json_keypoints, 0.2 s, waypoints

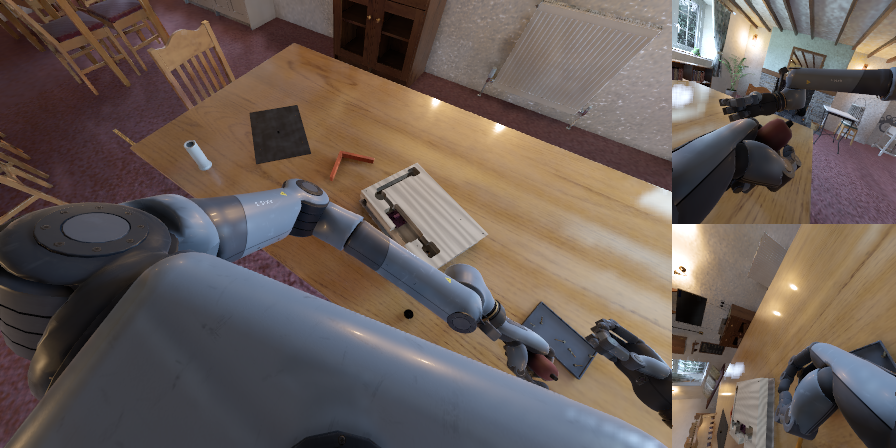R 325 -455 142, 35 94 1, 77 -29 -56, 0, tips 18 39 107, 24 50 109, 6 43 72, -13 41 64. L 178 -345 114, -75 -38 -54, -37 92 -13, 0, tips 38 -59 105, 24 -37 70, 6 -36 69, -13 -33 63. Base. Head 21 62. Camera 110 22 647, 44 17 -88, 36 -93 0
{"right": {"points": [282.3, -567.5, 141.5, 317.1, -452.4, 148.0, 332.6, -458.2, 136.7], "thumb": [17.6, 39.2, 107.4], "index": [24.2, 50.0, 108.7], "middle": [5.6, 43.5, 72.4], "ring": [-13.2, 40.6, 64.2]}, "left": {"points": [268.0, -299.6, 179.0, 174.1, -336.1, 113.2, 181.5, -354.5, 115.8], "thumb": [38.2, -59.1, 104.8], "index": [24.1, -36.7, 69.7], "middle": [5.6, -35.7, 69.1], "ring": [-12.5, -32.7, 62.8]}, "base": [0.0, 0.0, 0.000], "head": [0.366, 1.086]}

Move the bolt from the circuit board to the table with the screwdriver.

{"right": {"points": [282.3, -567.4, 141.7, 317.1, -452.3, 148.1, 332.5, -458.0, 136.8], "thumb": [17.8, 39.6, 107.2], "index": [24.2, 49.6, 108.4], "middle": [5.6, 43.5, 71.8], "ring": [-13.2, 40.6, 64.3]}, "left": {"points": [266.3, -300.4, 178.7, 172.2, -337.0, 113.0, 179.7, -355.4, 115.7], "thumb": [37.2, -62.4, 103.2], "index": [21.1, -44.7, 55.7], "middle": [9.6, -46.7, 60.0], "ring": [-9.5, -43.7, 52.9]}, "base": [0.0, 0.1, 0.000]}
